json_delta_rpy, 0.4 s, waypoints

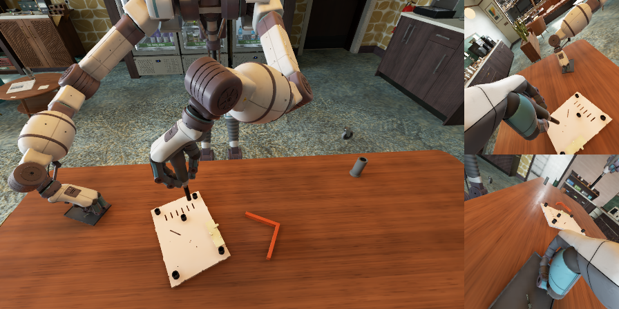R 636 -482 766, 0 1 -100, 14 99 1, 0, tips 24 51 133, 27 68 135, 9 56 79. L 752 -76 1084, 1 9 -100, -26 96 9, 19, tips 22 -38 152, 33 -80 154, 8 -74 155. Base. Camera 1112 38 1487, -73 3 -68, 5 100 -2

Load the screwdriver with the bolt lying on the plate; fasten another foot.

{"right": {"position": {"x": -0.6, "y": 0.3, "z": -3.5}, "rotation": {"roll": 0.0, "pitch": -0.1, "yaw": -0.4}, "thumb": {"thumb_x": 0.6, "thumb_y": 2.7, "thumb_z": -2.0}, "index": {"index_x": 1.0, "index_y": -5.0, "index_z": -3.1}, "middle": {"middle_x": 0.0, "middle_y": 0.1, "middle_z": 0.7}}, "left": {"position": {"x": -0.4, "y": 0.3, "z": 1.0}, "rotation": {"roll": -0.2, "pitch": -0.2, "yaw": 0.4}, "grip": 0.04, "thumb": {"thumb_x": 4.5, "thumb_y": -30.1, "thumb_z": -11.1}, "index": {"index_x": -2.7, "index_y": 23.0, "index_z": -9.0}, "middle": {"middle_x": 0.7, "middle_y": 8.3, "middle_z": -4.3}}, "base": {"forward": -0.3, "left": -0.4, "turn_left": 0.0}}
